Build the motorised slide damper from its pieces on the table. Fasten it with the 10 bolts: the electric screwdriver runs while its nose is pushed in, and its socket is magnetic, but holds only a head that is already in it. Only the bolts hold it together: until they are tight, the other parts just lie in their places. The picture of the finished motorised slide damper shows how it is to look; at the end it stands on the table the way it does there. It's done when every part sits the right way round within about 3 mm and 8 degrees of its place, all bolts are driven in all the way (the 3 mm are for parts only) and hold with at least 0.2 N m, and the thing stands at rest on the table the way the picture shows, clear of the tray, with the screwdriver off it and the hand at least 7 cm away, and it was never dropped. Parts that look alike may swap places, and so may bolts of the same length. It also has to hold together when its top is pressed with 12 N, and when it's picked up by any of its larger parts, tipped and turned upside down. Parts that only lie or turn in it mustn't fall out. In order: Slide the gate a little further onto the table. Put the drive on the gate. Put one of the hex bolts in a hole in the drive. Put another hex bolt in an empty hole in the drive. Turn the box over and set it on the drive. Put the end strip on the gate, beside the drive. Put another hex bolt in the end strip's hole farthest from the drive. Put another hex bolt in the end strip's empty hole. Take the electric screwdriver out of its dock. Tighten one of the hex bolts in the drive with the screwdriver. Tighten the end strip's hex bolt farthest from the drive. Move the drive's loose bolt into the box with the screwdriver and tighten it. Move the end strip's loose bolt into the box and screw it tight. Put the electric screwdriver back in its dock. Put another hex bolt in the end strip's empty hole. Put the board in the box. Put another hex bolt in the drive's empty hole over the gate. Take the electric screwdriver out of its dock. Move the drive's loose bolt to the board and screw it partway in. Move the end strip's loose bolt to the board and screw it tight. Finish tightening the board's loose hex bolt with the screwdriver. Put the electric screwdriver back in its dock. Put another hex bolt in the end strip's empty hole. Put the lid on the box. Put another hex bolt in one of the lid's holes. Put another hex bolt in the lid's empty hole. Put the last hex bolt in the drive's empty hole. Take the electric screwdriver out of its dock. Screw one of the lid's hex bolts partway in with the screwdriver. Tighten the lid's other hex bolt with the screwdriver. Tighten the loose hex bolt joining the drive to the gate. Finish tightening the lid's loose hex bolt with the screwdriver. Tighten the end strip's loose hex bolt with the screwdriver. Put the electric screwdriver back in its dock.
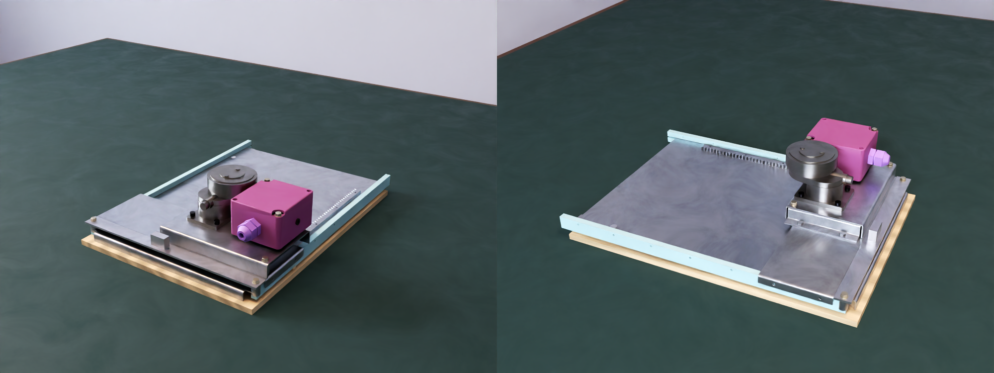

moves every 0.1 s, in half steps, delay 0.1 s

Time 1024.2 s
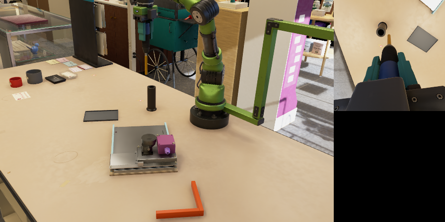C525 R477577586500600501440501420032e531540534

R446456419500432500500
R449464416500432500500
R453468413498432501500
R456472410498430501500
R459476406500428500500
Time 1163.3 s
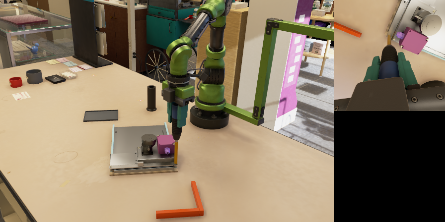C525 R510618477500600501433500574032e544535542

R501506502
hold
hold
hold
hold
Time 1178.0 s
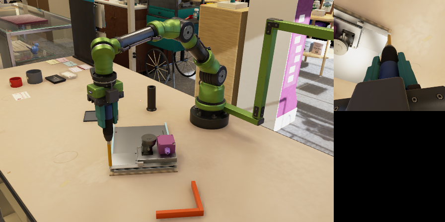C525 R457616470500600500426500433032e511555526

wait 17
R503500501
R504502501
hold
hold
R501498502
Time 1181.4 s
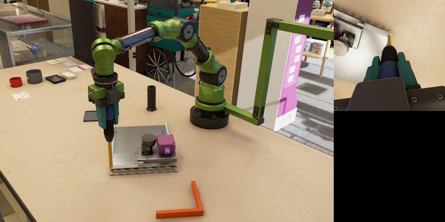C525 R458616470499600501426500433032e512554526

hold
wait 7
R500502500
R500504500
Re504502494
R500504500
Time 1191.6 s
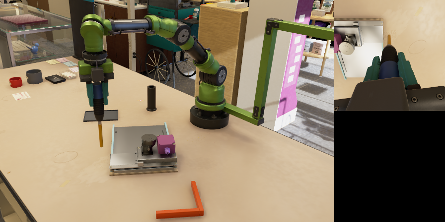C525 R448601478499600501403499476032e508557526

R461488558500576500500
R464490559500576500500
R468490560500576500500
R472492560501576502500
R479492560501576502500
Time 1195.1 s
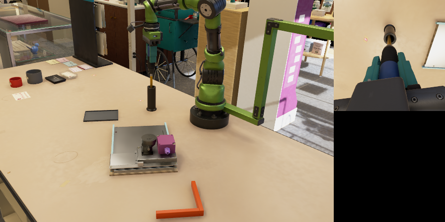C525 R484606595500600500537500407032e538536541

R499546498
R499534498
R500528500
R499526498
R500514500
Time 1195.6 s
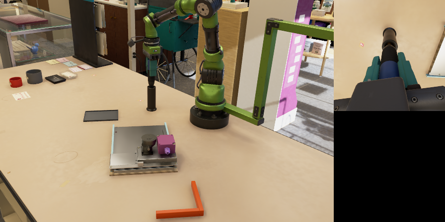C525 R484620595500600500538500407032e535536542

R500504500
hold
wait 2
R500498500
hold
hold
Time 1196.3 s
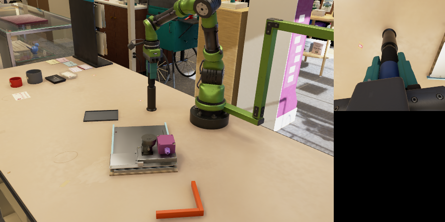C525 R484622594500600500538500407032e534536542

R500502500
Re503496509
hold
hold
hold
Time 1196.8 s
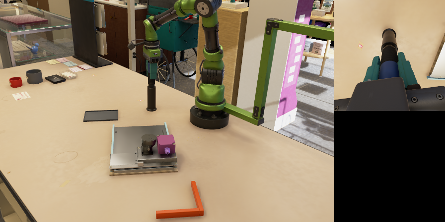C525 R484622594500600500538500407032e535535543

R500500500500500500500
R500502500500500500517
hold
hold
hold
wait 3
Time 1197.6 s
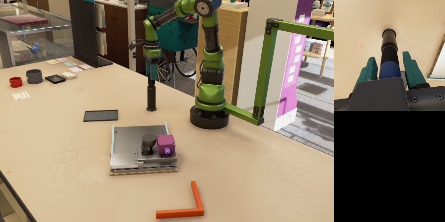C525 R484622594500600500538500407049e535535544

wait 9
R500492500
R500480500
R500462500
R502440499
R502422499
R502410499
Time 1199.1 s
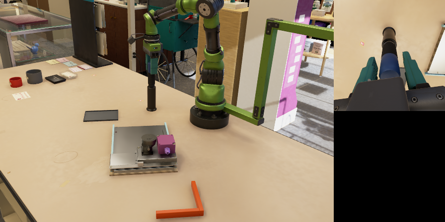C525 R484614594500600500538501407049e537536541

R500416500e516496503
R500432500
R500458500
R500484500
hold
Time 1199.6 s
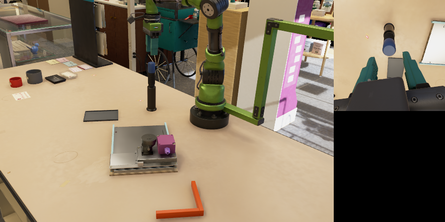C525 R484594594500600500538501407049e540536540

hold
hold
hold
hold
hold
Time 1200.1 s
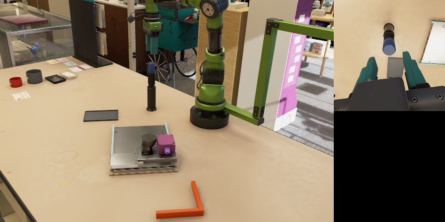C525 R484594594500600500538500407049e540536540

hold
hold
hold
hold
hold
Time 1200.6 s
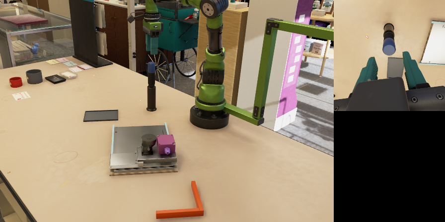C525 R484594594500600500538500407049e540536540

done
